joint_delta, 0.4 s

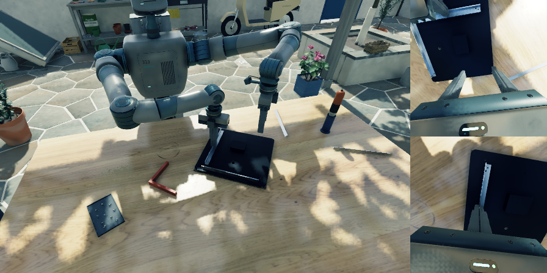R joints 85 -8 -88 91 -95 92 -48, 475 191 44, 0 0 -100, 55 83 0, 1. L joints 124 65 -122 115 -79 84 -78, 514 405 140, 0 2 -100, -83 55 0, 80. Torso joints 575. Base. Camera 1226 -19 743, -75 17 -64, 24 97 -3

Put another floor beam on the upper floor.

R494529494557496499528499 L500500500500500500499500
